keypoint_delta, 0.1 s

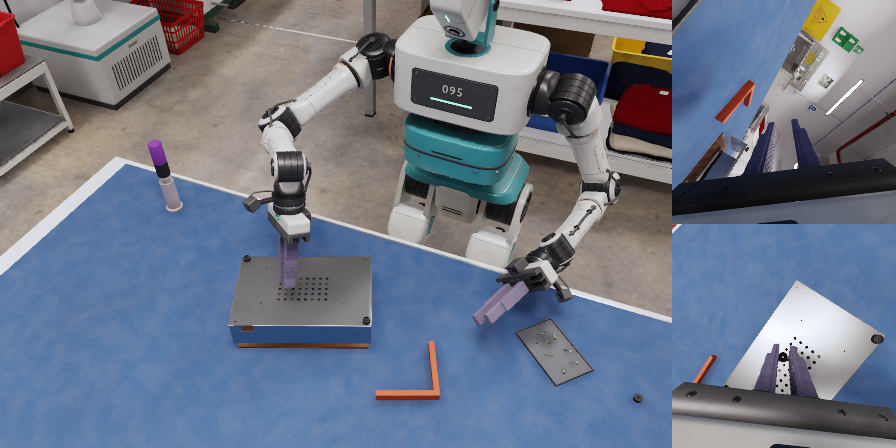R -151 961 816, -9 94 -33, -43 26 86, 16. L 261 984 720, -74 3 -67, 42 -76 -49, 27. Base. Camera 1111, -3 70 72, 100 5 0

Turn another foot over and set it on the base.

R472511487472489486462482471 L540494487514536486510525496 B500500500
